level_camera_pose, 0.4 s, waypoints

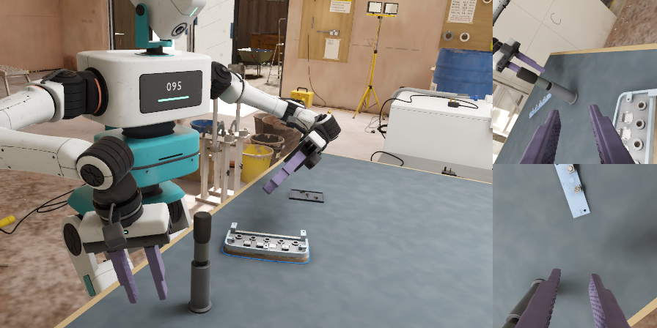R -141 457 627, 17 96 21, -98 18 -3, 39. L 89 393 995, -60 42 -68, -30 67 68, 39. Base. Camera 566, 2 33 95, 100 -6 0
R465614407517596521402518497039 L522598499440542432470567568039 B500500500

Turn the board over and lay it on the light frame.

R475621385505600507407507465039 L523590501434505425449571549039
